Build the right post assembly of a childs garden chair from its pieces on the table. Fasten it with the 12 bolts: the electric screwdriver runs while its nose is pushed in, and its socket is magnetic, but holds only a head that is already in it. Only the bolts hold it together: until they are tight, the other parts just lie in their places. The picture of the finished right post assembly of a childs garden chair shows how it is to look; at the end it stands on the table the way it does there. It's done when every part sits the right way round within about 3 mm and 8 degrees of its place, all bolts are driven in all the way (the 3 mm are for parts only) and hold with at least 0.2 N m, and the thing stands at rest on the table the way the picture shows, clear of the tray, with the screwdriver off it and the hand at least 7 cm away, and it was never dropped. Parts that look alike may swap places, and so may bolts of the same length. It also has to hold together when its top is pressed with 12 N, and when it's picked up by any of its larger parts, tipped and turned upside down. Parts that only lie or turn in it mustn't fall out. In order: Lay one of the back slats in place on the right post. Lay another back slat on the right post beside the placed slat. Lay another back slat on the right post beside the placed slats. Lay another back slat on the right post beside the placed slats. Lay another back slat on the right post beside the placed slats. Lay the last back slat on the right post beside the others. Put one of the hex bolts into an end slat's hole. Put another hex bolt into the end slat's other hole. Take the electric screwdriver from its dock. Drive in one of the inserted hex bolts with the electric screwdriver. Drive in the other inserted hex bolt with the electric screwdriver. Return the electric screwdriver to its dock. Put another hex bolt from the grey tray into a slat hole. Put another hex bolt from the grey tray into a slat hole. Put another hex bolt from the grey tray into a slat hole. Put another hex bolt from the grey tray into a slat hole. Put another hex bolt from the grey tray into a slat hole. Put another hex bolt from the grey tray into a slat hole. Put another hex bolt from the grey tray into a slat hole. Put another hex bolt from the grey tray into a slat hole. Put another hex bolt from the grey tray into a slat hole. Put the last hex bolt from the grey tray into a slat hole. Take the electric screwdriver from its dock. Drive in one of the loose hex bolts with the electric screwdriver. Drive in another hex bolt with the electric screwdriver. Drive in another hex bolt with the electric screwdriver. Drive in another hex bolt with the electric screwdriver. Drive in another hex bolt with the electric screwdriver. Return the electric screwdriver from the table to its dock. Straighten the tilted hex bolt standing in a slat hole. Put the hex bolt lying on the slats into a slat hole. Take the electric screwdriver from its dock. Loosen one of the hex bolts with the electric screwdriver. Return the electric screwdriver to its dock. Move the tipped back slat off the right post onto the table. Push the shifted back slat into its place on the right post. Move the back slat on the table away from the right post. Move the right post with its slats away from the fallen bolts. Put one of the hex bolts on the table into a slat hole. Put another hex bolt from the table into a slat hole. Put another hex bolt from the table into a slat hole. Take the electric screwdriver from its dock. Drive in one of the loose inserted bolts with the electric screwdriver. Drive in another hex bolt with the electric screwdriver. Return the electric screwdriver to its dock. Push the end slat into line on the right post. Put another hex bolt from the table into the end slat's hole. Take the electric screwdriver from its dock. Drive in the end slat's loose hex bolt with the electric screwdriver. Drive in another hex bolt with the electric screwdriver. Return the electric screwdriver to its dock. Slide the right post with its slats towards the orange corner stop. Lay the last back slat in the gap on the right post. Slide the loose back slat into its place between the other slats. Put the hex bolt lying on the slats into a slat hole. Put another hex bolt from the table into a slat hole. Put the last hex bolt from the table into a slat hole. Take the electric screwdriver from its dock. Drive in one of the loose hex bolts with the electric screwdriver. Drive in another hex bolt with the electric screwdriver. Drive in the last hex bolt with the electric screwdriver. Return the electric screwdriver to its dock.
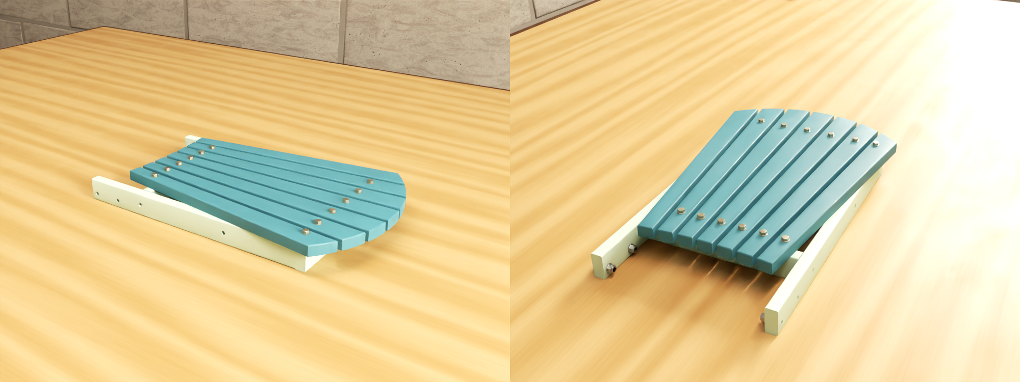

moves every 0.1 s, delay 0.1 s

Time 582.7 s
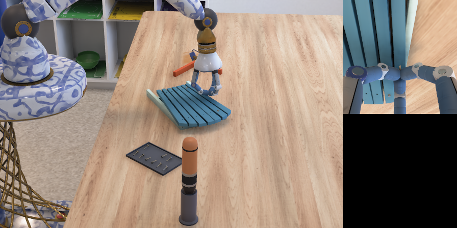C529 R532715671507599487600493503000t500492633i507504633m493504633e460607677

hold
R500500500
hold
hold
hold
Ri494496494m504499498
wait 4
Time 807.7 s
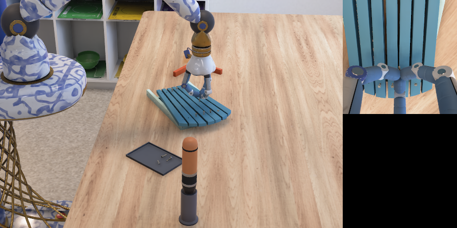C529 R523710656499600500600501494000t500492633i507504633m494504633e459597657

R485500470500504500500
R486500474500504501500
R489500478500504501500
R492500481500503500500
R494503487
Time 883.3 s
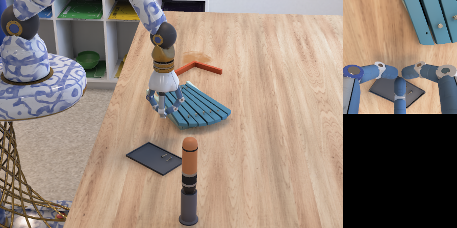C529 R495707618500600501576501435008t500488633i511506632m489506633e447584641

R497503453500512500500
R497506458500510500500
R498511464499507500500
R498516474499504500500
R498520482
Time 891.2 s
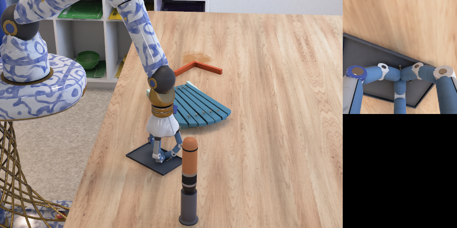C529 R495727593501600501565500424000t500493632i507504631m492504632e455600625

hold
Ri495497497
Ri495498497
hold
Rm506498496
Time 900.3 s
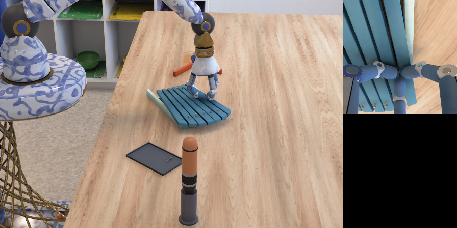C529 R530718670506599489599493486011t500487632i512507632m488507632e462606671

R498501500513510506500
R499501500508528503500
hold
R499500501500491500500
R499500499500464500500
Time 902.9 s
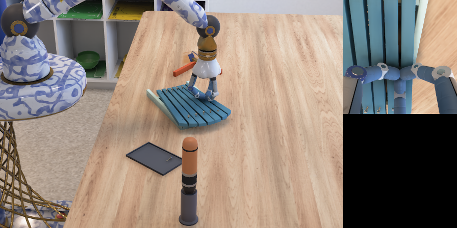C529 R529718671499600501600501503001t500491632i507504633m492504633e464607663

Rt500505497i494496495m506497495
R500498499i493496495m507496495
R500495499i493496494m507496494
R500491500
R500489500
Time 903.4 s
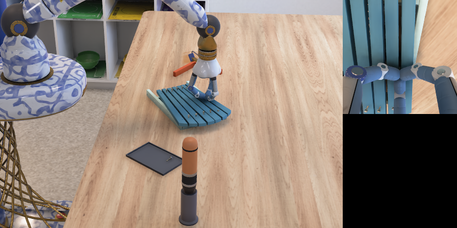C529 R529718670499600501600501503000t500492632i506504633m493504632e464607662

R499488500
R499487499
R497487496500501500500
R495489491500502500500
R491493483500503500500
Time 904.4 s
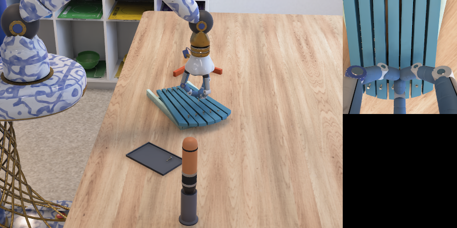C529 R522710656499600501600501494000t500492632i507504632m493504632e458596655

R482501470499505501500t500505496
R484500473499505501500
R486500476500504501500
R487500478500504500500
R490500481500503500500
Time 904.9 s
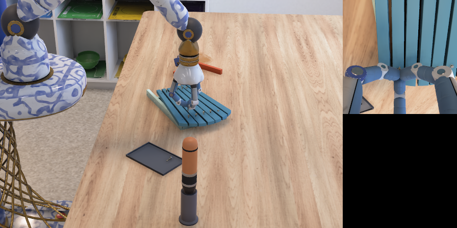C529 R513710640499600500599501485000t500492632i507504632m493504632e455592648

R492501485500502500500
R494504490
R497506496
R499504499
hold
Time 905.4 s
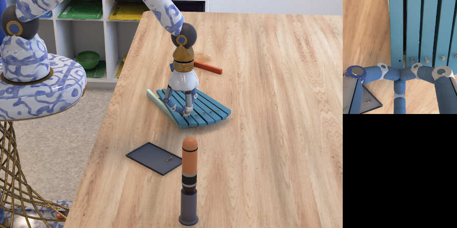C529 R510712634499600501598501482000t500492632i507504632m493504632e454591644

R500500500500501500500
R500500500
Ri494496495
Rm507497495
hold
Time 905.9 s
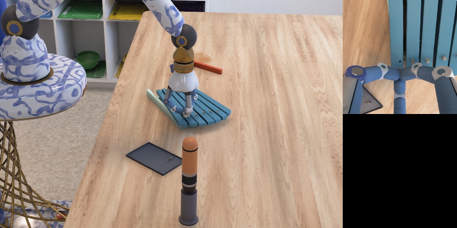C529 R510712634499600501598501481000t500492632i507504632m493504632e454591644

hold
hold
Rm507496495
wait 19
R500500501
R499501503
R499501505
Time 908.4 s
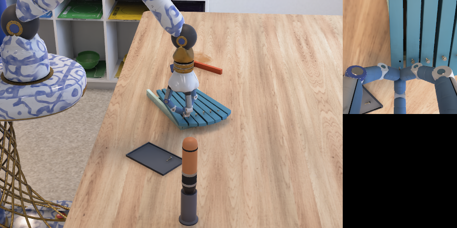C529 R510712634499600501598501481000t500492632i507504633m493504632e454591645

R499501505
R499501504
R500502502
R500502500
R500502500
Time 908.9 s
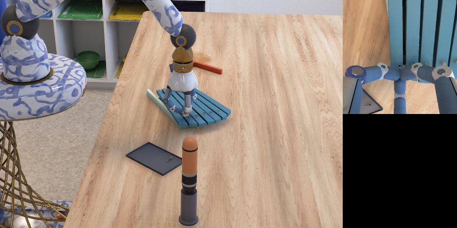C529 R509713636499600501598501481000t500492632i507504633m493504632e454591645

hold
R500501500m506496495
R500501500
R500501500
R500501500
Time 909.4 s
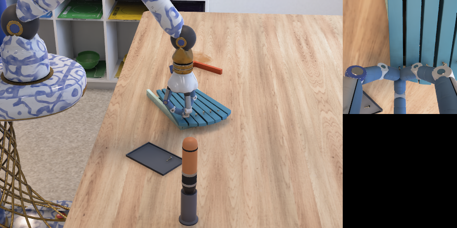C529 R509714636499600501598501481000t500492632i507504632m493504632e455592645

R500502500
R500502500
R500502500
R499502500
R500503500
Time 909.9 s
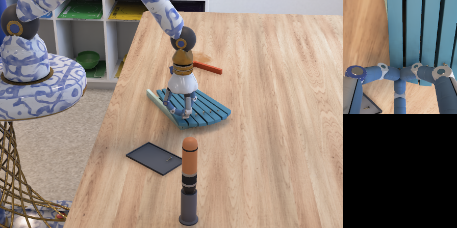C529 R509715636499600501598501481000t500492632i507504632m493504632e455592645

R500503500
R500502500
R500502500
hold
R500502500
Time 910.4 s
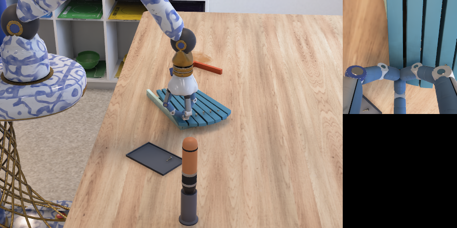C529 R509716636499600501598501481000t500492632i507504632m493504632e456593645

hold
R500501500
R500501499
hold
R500500500
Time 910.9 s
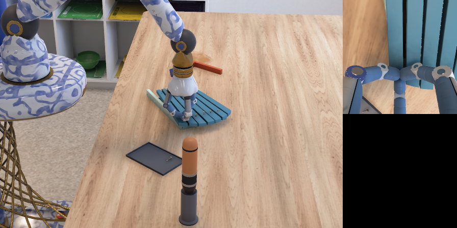C529 R509717635499600501598501481000t500492632i507504632m493504632e456593645

hold
hold
hold
hold
hold
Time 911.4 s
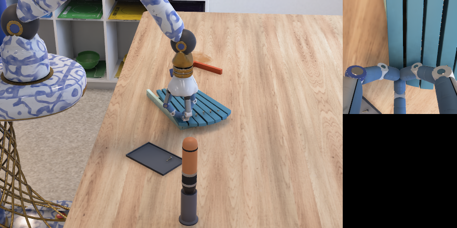C529 R509717636499600501598501481000t500492632i507504632m493504632e456593645

hold
hold
Rt500503498i496498497m504498497
Rt500501500i499500500m501500500
Rt500499500i501500500m499500500
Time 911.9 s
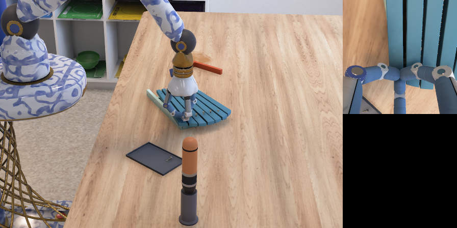C529 R509717636499600501598501481000t500492632i507504632m493504632e456593645

Rt500498500i502501500m498501500
Rt500497500i503501500m497501500
Rt500497500i504502500m497502500
hold
hold
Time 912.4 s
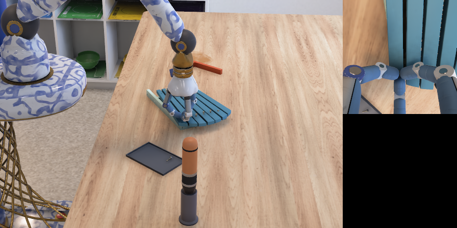C529 R509717636499600501598501481006t500489632i510505632m490505632e456593645

R500499500t500499500
R500497500
R500493500
R499490500
R499490500
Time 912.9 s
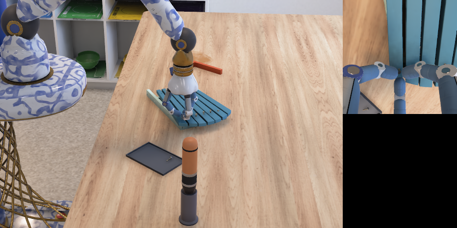C529 R509715636500600501598501481009t500488632i511506632m489506632e455593645

hold
hold
hold
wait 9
R500499500
R499494497
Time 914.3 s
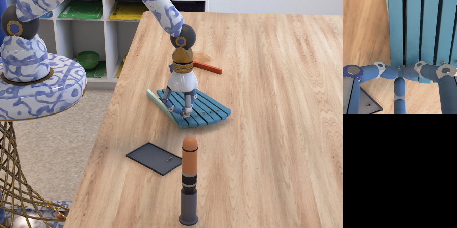C529 R509713636499600501598501481009t500488632i511506632m489506632e454591645

R498487492
R496486485500493500500
R494489480500484500500
R494494478500475500500
R495496479500469500500
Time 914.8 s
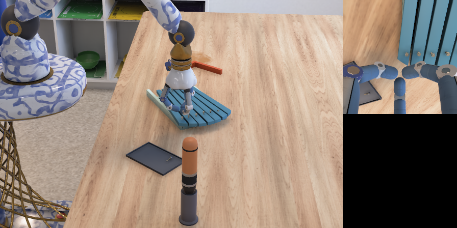C529 R507708628500600500600500502009t500488632i511506632m489506632e451588640

R495498480500465500500
R495499481500464500500
R495499481500464500500
R495499481500464500500
R495500481500464500500
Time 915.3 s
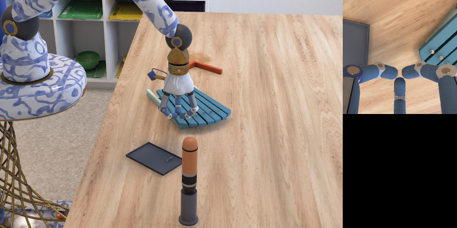C529 R506707618500600500579500561009t500488632i511506632m489506632e448588628

R495500481500464500500
R495500481499464500500
R495500481499463500500
R495501481500464500500
R495502481500464500500
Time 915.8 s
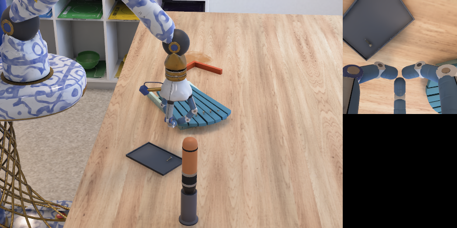C529 R504707609500600499531501595009t500488632i511506632m489506632e445589620

R495503481500464500500
R495504482500464500500
R495507481500470500500
R495510480500479500500
R495515481500489500500
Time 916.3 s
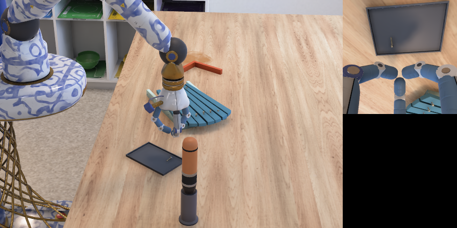C529 R501711597500600499470500595009t500488632i511506632m489506632e441594608

R496518485
R497518489
R498516494
R499510497
R499504499
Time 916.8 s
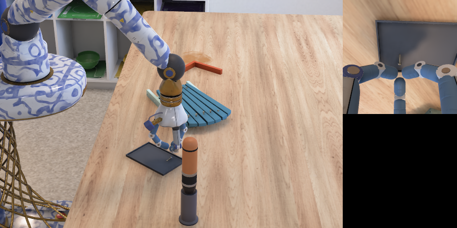C529 R500719592500600500466500594009t500488632i511506632m489506632e443600604

hold
hold
hold
hold
hold
hold
hold
R500500500
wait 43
R500503500502500498500
R499509499504501495500
R499514499505502495500
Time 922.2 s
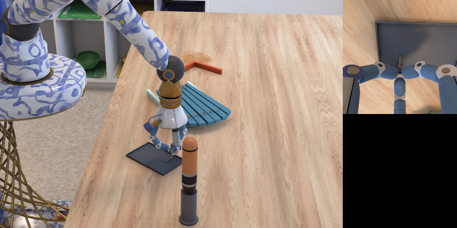C529 R500719592501600500467500594009t500488632i511506632m489506632e442600603

R499515500504502496500
R499512500503501498500
R499509500
R500506500
hold
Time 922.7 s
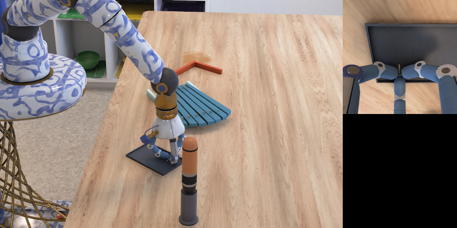C529 R500726592506600507469495595009t500488632i511506632m489506632e441605598

hold
Rt500502500i498499500m502499500
Rt500504500i496498500m504498500
Rt500504500
Rt500504500i496498500m504498500
Rt500499500i499500500m501500500
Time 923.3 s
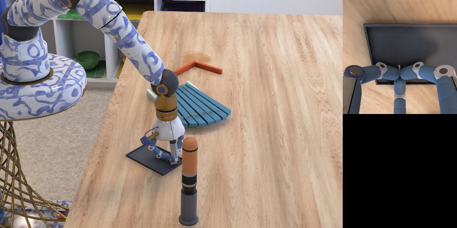C529 R500726592506600507469496595002t500491632i508504632m492505633e441605598

Rt500501498i497499497m503498497
Rt500502498i496498496m504497496
Rt500503498i496498497
hold
Rt500504498i495498497m505498497
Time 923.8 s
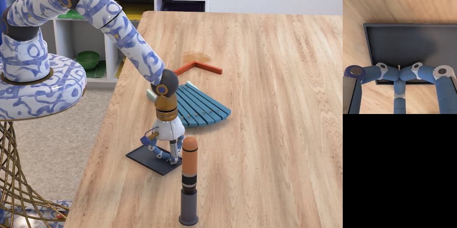C529 R500726592506600507469496595001t500491632i507504632m493504632e441605598

Ri495497497m505497497
Ri494497496m506497496
Rt500505498m506496496
Rt500505497i494496495
hold
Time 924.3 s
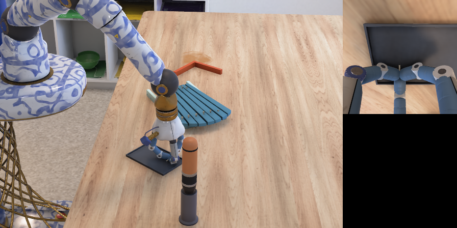C529 R500726592506600507469496595001t500492632i507504632m493504632e441605598

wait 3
R500499500t500504497m506497496
R500492501i495496496m505497497
R500484501
R501475503i495497496
R504470507m504497497
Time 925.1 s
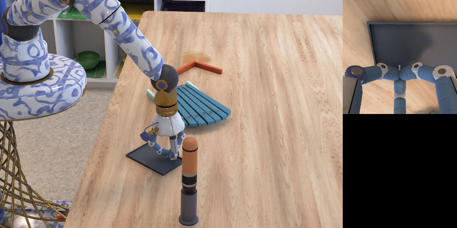C529 R500721593506600507469496595001t500492632i507504632m493504632e439601599

R508465515t500503498
R512467525500504500500
R516477533500516501500i496497497
R519488538499528502500
R520496541499533502500m504498498
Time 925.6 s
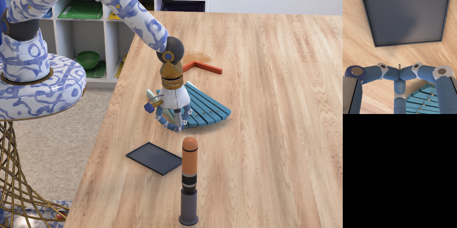C529 R505707604507600505483496599001t500492632i507504632m493504632e439593607

R519499541499533501500
R519500540499533500500
R520500541499533500500
R520499542499533500500
R520499541498533499500
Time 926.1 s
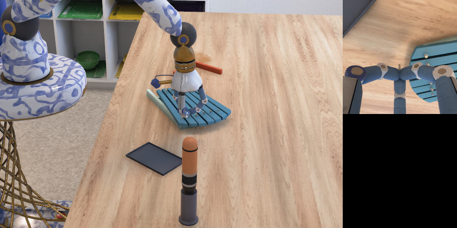C529 R515707628506600499547498588001t500492632i508504632m493504632e450590631

R520499541498534499500
R519500542499534498500
R519500542499534497500i495497496
R519499541499533497500
R519500541499532497500m503498498
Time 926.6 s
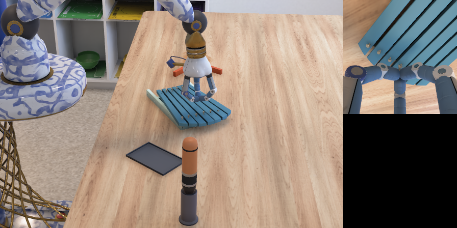C529 R524707650507599492589497545001t500492632i508504632m493504632e456593652

R518502539499531497500
R516504535499528497500
R514506530499523497500
R511510525499513498500
R508513519
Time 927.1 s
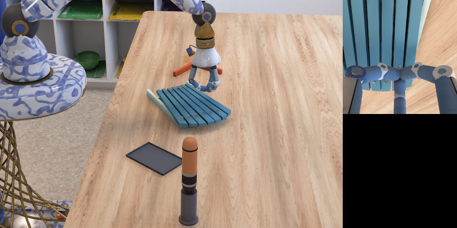C529 R531709666506599488600494504001t500492632i508504632m493504632e459600666

R505515512
R503513506
R501508503
hold
hold
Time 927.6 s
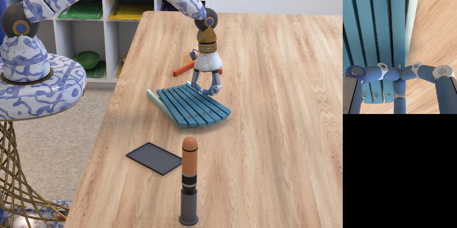C529 R532715671507599488600494503001t500492632i508504632m493504632e462606670

Rt500503497
hold
hold
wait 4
R500500500500501500500
hold
